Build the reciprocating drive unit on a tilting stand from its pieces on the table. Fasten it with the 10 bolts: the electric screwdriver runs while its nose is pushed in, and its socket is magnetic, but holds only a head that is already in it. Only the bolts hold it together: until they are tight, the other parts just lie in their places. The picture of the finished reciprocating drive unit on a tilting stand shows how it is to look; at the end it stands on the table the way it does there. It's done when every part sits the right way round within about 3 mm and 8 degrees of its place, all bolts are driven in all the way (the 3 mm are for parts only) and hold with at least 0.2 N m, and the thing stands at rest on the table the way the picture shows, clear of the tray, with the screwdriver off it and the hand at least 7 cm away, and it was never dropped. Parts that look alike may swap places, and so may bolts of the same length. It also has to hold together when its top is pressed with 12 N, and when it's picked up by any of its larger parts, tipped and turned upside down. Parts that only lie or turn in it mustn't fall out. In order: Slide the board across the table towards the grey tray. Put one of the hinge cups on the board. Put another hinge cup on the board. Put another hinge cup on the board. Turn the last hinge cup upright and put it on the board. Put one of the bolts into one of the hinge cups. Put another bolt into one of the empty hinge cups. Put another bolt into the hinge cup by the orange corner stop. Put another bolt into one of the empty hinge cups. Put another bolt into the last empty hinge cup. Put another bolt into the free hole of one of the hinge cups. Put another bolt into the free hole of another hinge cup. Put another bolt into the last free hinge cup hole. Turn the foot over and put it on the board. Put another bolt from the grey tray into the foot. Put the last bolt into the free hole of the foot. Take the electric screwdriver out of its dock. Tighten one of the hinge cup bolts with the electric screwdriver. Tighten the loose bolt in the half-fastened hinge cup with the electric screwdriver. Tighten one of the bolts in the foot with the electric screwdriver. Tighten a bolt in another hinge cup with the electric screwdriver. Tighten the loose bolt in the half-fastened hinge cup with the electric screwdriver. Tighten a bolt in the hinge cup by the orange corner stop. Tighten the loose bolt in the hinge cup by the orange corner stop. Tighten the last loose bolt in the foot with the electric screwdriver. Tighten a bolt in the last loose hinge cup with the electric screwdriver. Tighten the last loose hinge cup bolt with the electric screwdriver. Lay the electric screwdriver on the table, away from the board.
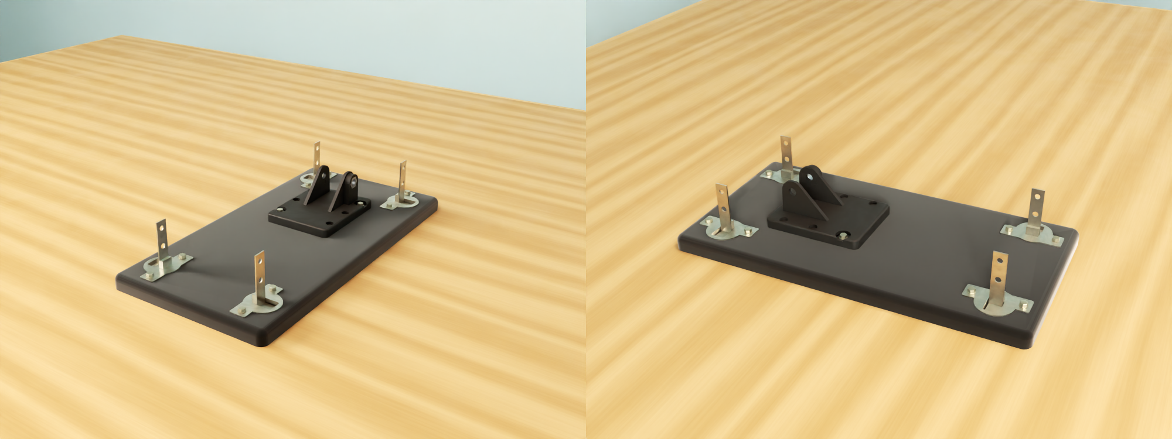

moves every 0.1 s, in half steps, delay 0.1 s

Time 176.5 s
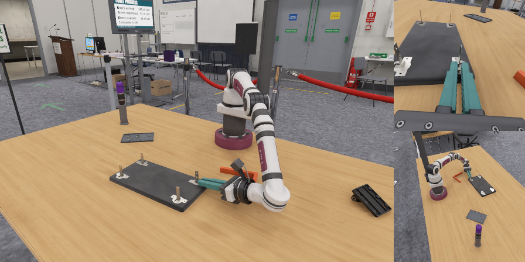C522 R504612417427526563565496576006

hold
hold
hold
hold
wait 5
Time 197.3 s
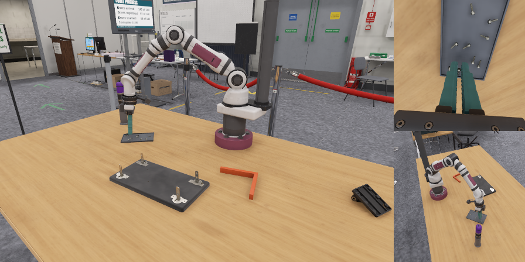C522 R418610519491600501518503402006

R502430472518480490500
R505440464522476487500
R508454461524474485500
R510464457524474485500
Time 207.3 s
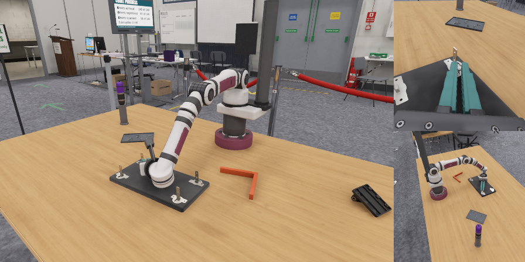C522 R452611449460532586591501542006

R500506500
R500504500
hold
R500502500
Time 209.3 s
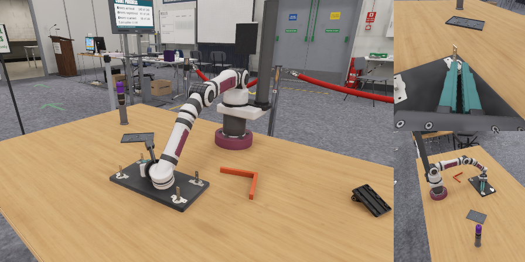C522 R452612449460532586591501542006

hold
hold
hold
hold
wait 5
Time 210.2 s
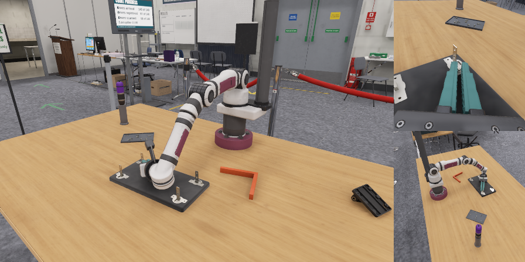C522 R452612449460532586591501542006

hold
hold
hold
hold
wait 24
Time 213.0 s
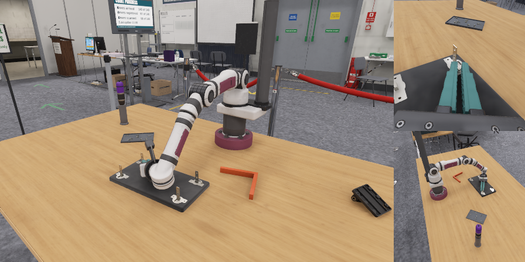C522 R452612449460532586591501542006

hold
hold
hold
hold
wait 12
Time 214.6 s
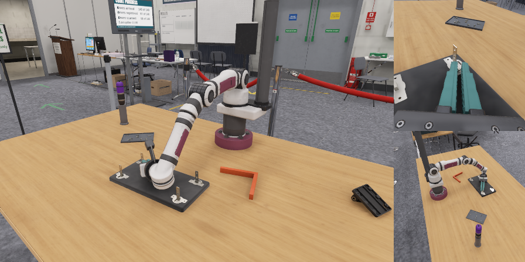C522 R452612449460532586591501542006

hold
hold
hold
hold
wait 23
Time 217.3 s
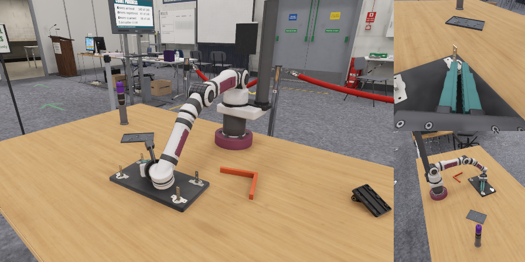C522 R452612449460532586591501542006

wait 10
R500502502500500500515
R500502502500500500505
hold
hold
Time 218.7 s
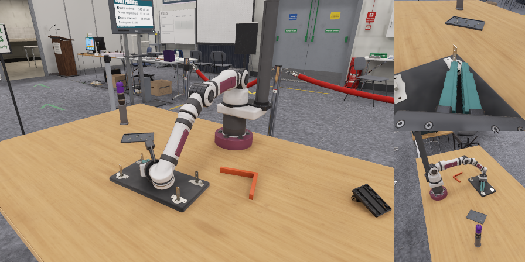C522 R452612449460532586591501542008

hold
hold
R500498498
R500482500
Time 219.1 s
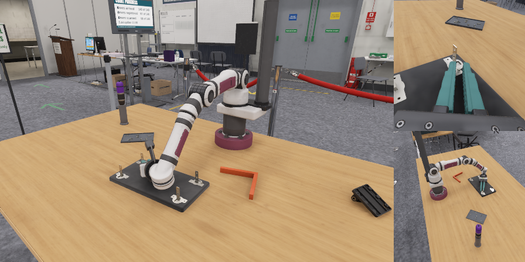C522 R452612449460532586591501542011

R500462502498502502500
R497444508495510505505
R496432514492520511500
R497436522487526516497
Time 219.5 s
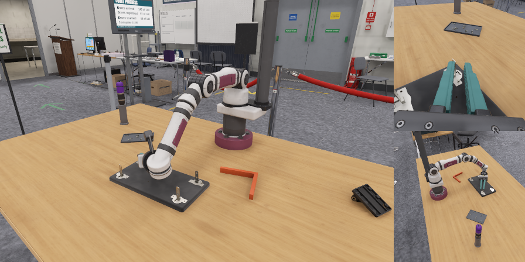C522 R452603450464533587593504537016

R498450526487528518500
R498462530487530518500
R497468532487530518500
R497474532487530518500
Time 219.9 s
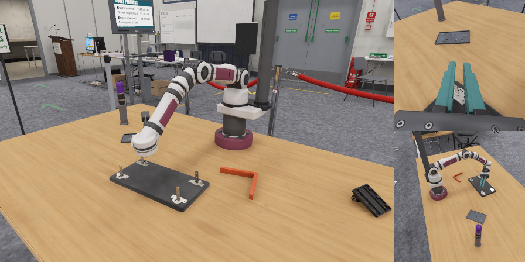C522 R451593455477539589597520516013

R495478532487530520500
R495482534487530520500
R493484533485530518500
R493488535485530518500
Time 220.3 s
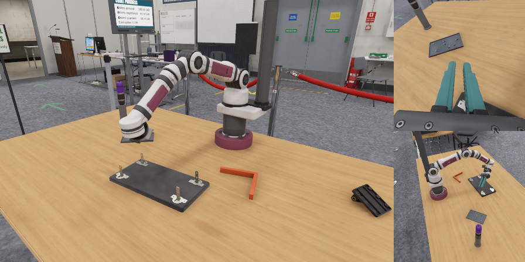C522 R449588463491546588594534492013

R493492535487530518500
R493494535487528518500
R491494535487528518500
R491496535485530518500
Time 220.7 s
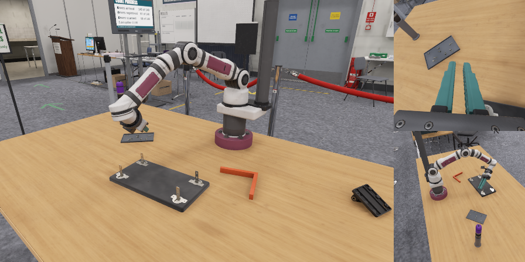C522 R448586470503555584584544468013

R491496533485530518500
R491498533485528518500
R491500533487528518500
R489500533487528518500
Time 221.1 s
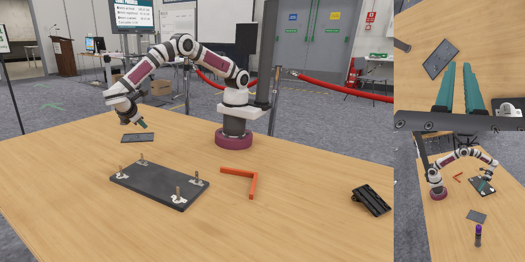C522 R445586478512565575567550446013

R489500533485530520500
R489502535485530518500
R487502534485528518500
R487504534487528518500
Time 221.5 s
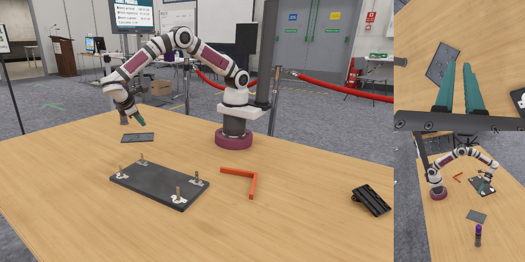C522 R443586485518574564546551428013

R487506532487528518500
R487508532485528520500
R487508534485528520500
R487510534485530518500
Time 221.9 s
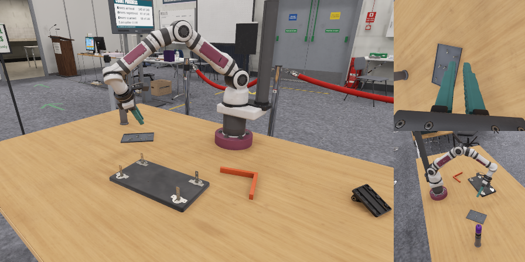C522 R440587493519584552522548415013

R487510534485530518500
R485510534487528518500
R485512532487528520500
R485514532485528520500
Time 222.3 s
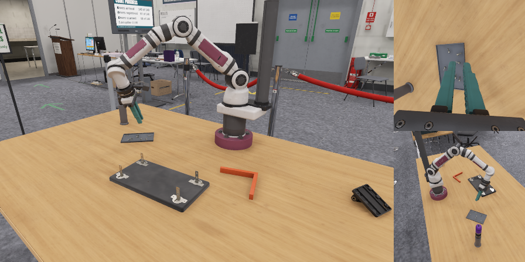C522 R437589501517591538496539408013

R485514530485528520500
R486516528487528518500
R486518528487530518500
R486522528485530518500
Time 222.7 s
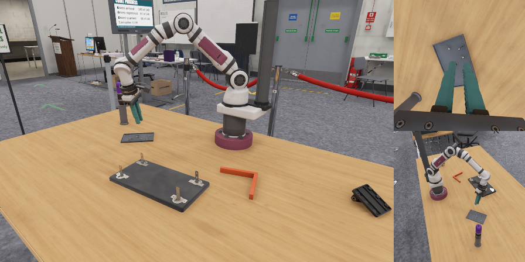C522 R434593507511596525471527408013

R484526526485528520500
R484534526485528520500
R484542526487528518500
R487554522489524517500
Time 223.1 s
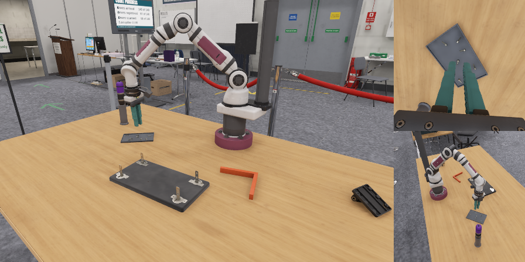C522 R430599514501599513448511415013

R492564515490520515500
R497558510493512509500
R497544506
R500524502500500502500
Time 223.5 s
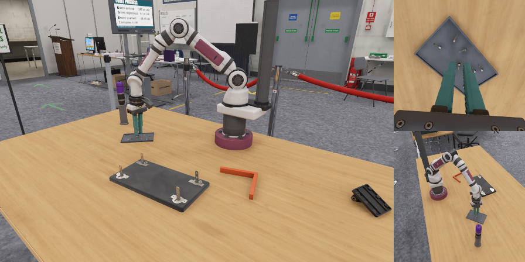C522 R429612517495600507437502422013

R500508500
hold
R500500500
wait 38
R500502500
R500506498
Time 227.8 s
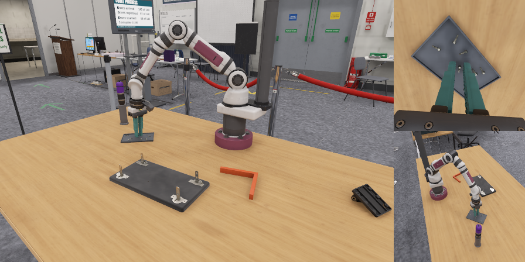C522 R429614517494600507438501422013

R500510498
R498512500
R498510500500500500487
hold
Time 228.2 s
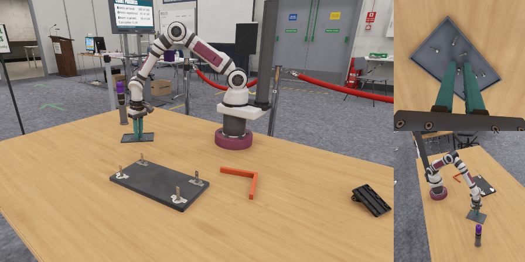C522 R429616517494600507438501422013

hold
hold
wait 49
R502498500
R502480498
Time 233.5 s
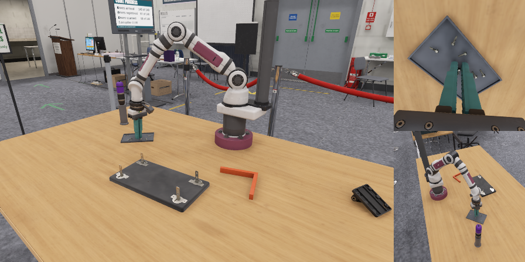C522 R429616517494600507438501422006

R505464493
R513456478496502497500
R528456460491504493500
R545464438484504486500
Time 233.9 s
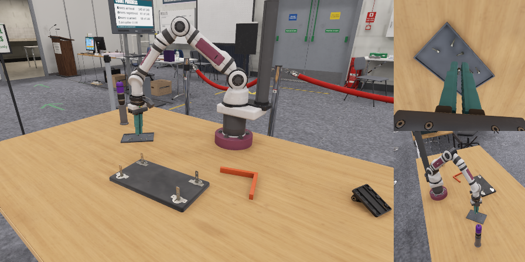C522 R431608514495600505437501423006

R556474423479504481500
R559484418473506478500
R557490417469508475500
R556494419467508475500
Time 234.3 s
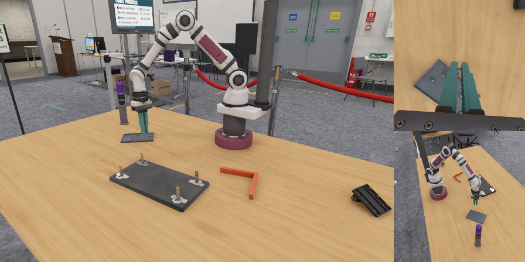C522 R442603498508599490434498425006

R556496419467508475500
R558496422469508475500
R558496424469508475500
R558496424469508477500
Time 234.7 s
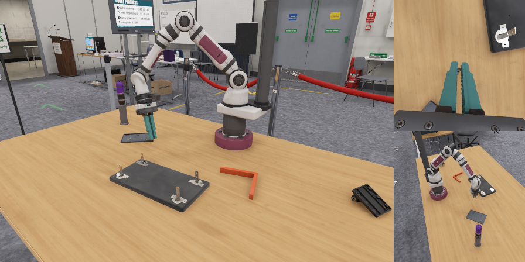C522 R454603481523592468428494430006

R556496423469508477500
R556494421469508475500
R556494421467508475500
R552494423467508477500
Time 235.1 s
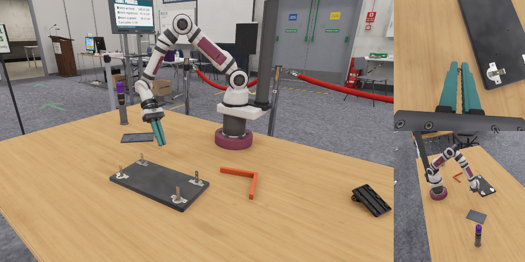C522 R467602465536578448423493436006

R552494423469508477500
R551494425469508477500
R551492427469508475500
R550492424469508475500
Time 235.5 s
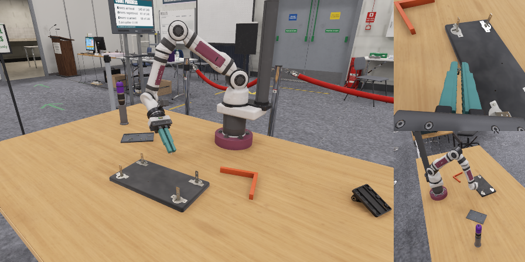C522 R478601448544558431419492442006

R550496424471510478500
R550502422471510478500
R550510424475508480500
R544524436482506487500
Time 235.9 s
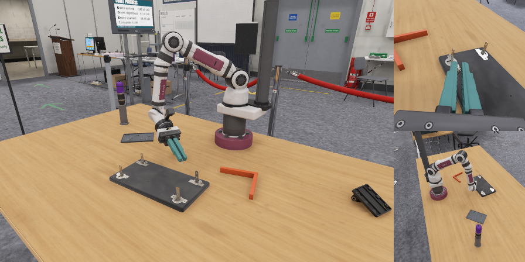C522 R489601432547535419415495448006

R533532452489504492500
R518536472
R506532489498502500500
R502518498
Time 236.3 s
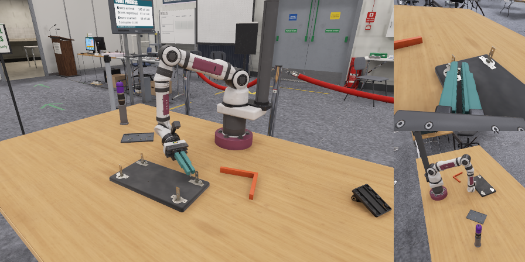C522 R495608423547526416413496450006

R500506500
hold
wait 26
R500502500
R500504498
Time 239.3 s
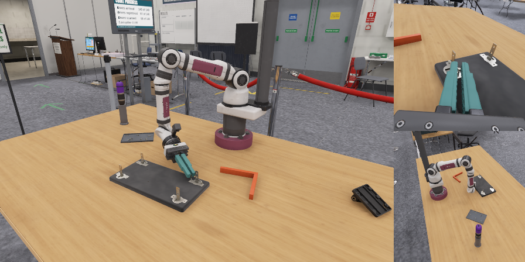C522 R495609423547526416413496451006

R500506498
R500506500
R502504500
R502504500
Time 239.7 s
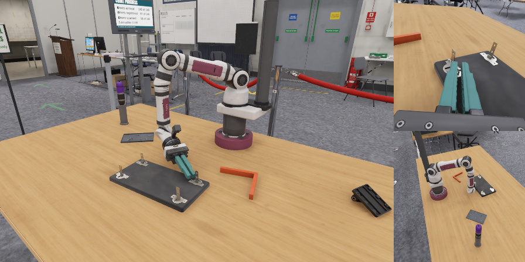C522 R495610423547526416413496451006

R500504500
hold
hold
hold
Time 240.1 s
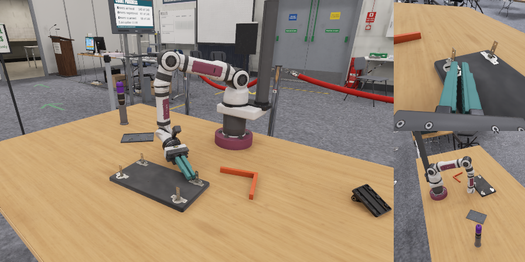C522 R495611423547526416413496451006

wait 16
R500502500
R500504500
R500504500
R500504500
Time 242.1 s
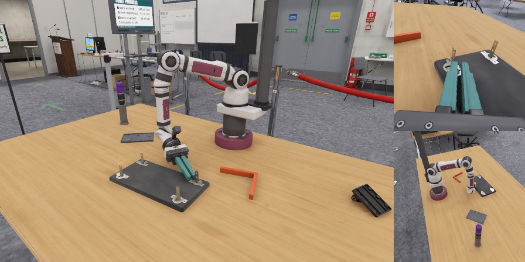C522 R495611423547526416413496451006

R500504500
R500504500
hold
hold
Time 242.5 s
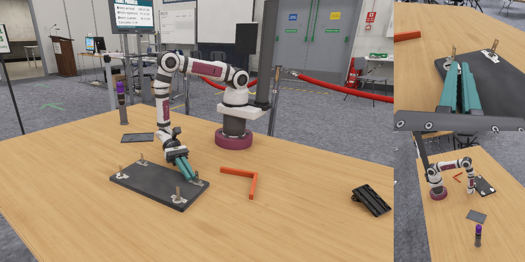C522 R495612423547526416413496451006

hold
hold
hold
hold
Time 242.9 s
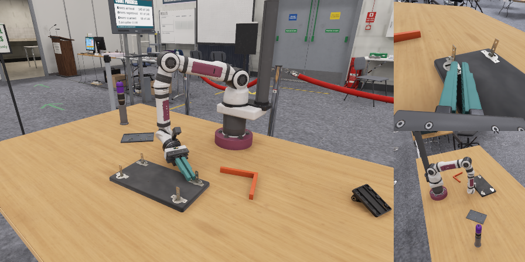C522 R495612423547526416413496451006

hold
hold
hold
hold
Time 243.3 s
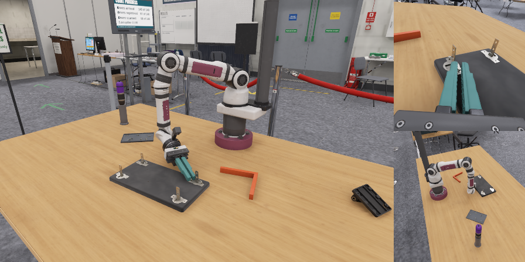C522 R495612423547526416413496451006

hold
hold
hold
hold
